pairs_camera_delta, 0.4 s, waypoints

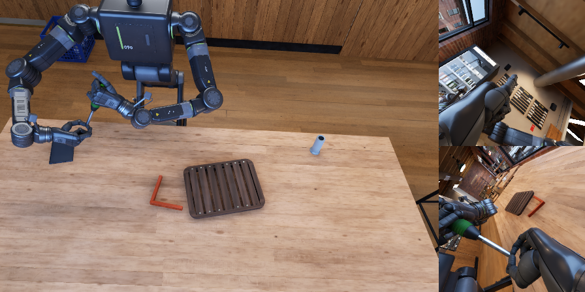R -515 -85 1189, 49 -54 69, 77 64 -4, 0, tips 18 41 106, 19 53 107, 7 45 63, -10 43 56, -22 42 51. L -449 -252 1089, -56 -79 24, 53 -12 84, 0, tips 65 -95 79, 22 -33 65, 6 -30 62, -11 -27 56, -27 -39 72. Base. Camera 1881, 6 -61 -79

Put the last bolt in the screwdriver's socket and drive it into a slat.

R: position x=-4 y=+5 z=+4 rotation rx=-0.8 ry=+0.8 rz=+0.8 thumb thumb_x=+1 thumb_y=+5 thumb_z=-2 index index_x=+2 index_y=-6 index_z=-5 middle middle_x=+0 middle_y=+0 middle_z=+0 ring ring_x=+0 ring_y=+0 ring_z=+0 little little_x=+0 little_y=+0 little_z=+0 | L: position x=-1 y=+0 z=+0 rotation rx=+0.3 ry=-0.4 rz=-0.5 thumb thumb_x=-1 thumb_y=+0 thumb_z=+0 index index_x=+0 index_y=-3 index_z=-3 middle middle_x=+0 middle_y=-4 middle_z=-5 ring ring_x=+0 ring_y=-2 ring_z=-3 little little_x=+0 little_y=+0 little_z=-2 | base forward=+0 left=+0 turn_left=+0.0
